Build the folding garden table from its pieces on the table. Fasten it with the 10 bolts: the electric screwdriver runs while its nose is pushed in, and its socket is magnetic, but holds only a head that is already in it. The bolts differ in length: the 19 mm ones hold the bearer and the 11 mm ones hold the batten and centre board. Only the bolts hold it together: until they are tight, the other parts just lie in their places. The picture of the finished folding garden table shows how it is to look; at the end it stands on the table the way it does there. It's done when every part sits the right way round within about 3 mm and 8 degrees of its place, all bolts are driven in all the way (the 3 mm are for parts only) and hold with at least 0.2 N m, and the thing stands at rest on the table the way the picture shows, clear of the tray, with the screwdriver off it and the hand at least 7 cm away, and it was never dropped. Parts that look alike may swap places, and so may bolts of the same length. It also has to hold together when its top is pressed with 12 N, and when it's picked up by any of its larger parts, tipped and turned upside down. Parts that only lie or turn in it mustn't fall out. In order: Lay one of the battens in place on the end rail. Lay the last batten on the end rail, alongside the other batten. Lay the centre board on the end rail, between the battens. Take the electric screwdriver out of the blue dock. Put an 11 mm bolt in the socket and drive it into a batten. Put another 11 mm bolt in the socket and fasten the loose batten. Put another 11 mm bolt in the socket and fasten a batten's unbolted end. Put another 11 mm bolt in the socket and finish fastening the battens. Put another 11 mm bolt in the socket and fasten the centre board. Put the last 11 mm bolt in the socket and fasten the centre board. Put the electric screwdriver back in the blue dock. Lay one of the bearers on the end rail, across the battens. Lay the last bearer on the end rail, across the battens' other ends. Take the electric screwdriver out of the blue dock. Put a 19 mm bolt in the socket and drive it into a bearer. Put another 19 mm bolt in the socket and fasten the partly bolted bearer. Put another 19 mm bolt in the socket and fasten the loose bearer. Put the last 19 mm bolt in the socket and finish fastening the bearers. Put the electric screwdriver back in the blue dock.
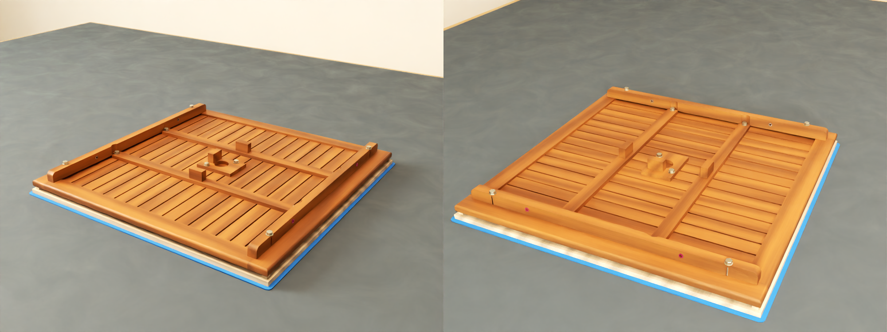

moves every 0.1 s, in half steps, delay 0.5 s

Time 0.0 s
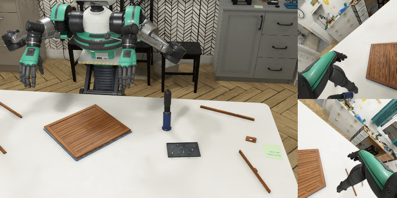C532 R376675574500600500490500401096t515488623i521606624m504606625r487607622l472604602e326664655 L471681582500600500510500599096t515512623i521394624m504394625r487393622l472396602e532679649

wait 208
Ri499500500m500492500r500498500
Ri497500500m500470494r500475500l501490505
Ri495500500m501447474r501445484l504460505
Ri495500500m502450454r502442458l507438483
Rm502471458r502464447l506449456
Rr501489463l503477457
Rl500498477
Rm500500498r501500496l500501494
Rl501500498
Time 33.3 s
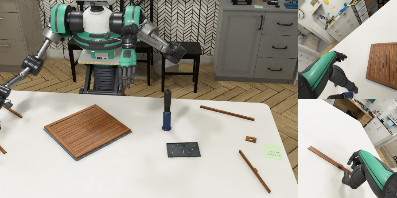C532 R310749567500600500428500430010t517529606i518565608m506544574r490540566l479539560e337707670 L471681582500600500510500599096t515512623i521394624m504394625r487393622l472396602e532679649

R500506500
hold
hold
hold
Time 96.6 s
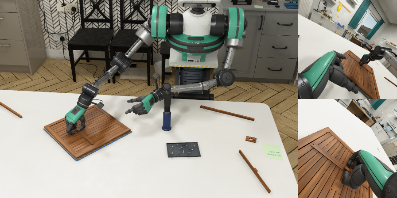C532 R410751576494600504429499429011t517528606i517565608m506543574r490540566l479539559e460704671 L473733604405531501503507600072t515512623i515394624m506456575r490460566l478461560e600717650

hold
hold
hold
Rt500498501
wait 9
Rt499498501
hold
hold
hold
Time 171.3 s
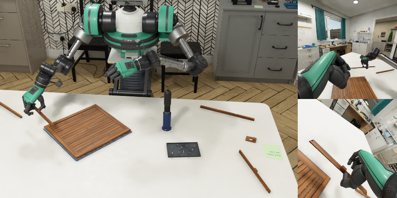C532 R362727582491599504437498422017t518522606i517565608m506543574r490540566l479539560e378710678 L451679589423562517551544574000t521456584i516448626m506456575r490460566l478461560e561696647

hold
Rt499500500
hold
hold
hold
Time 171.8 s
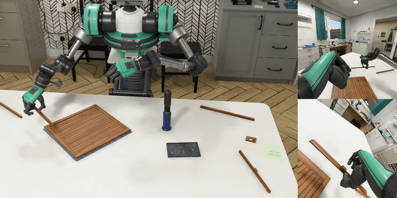C532 R362727582491599504437498422017t518522606i517565608m506543574r490540566l479539560e378710678 L451679589423562517551544574000t521456581i518454624m506456575r490460566l477461560e561696647

hold
hold
hold
hold
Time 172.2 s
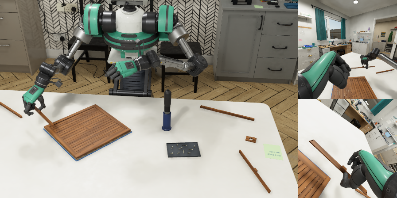C532 R362727582491599504437498422017t518522606i517565608m506543574r490540566l479539560e378710678 L451679589423562517551544574000t521456580i518452625m506456575r490460566l477461560e561696647

hold
hold
Rt501500500
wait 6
Rt499499500
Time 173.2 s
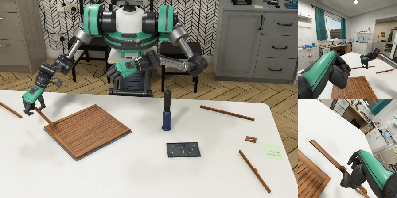C532 R362727582491599504437498422017t518522606i517565608m506543574r490540566l479539560e378710678 L451679589423562517551544574000t521456580i518452625m506456575r490460566l477461560e561696647

hold
hold
hold
hold
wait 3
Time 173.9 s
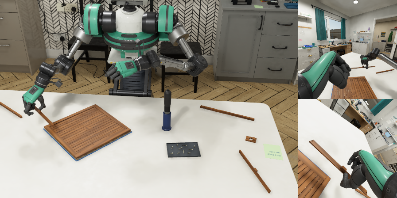C532 R362727582491599504437498422018t518521606i517565608m506543574r490540566l479539560e378710678 L451679589423562517551544574000t521456580i518452625m506456575r490460566l477461560e561696647

hold
Rt501500500
hold
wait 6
Rt499500500
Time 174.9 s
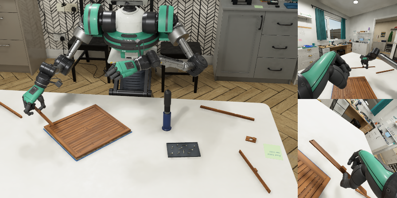C532 R362727582491599504437498422018t518521606i517565608m506543574r490540566l479539560e378710678 L451679589423562517551544574000t521456580i518452625m506456575r490460566l477461560e561696647

hold
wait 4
R510498499 L498508499
R523496498 L497522498502500501500
R547496494 L490546493504498505500
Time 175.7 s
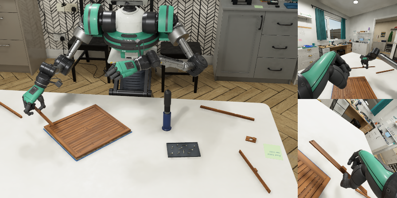C532 R362727582491599504437498422018t518521606i517565608m506543574r490540566l479539560e378710678 L451679589423562517551544574000t521456580i518452625m506456575r490460566l477461560e561696647

R571498489499500502500t501500500 L487570487506498509500
R591504488496500502500 L484588477506494513500
R602512490495500504500 L483596468505492515500
R604524491495500504500 L482596462502488518500
R602532490492498505500 L481592456500488519500
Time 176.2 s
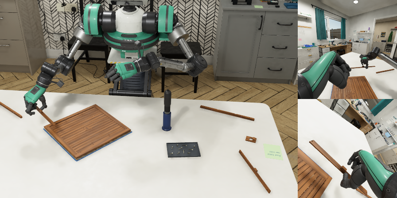C532 R364726581491599504437498422018t517521606i517565608m506543574r490540566l479539560e379710677 L451681589423562517551544574000t521456580i518452625m506456575r490460566l477461560e561697647

R595542490491498506500 L476588453497488515500
R588548490491498506500 L464582453497490512500
R569550492492500505500 L448574459495494504500
R550548497493500503500t499500500 L433564471494500494500
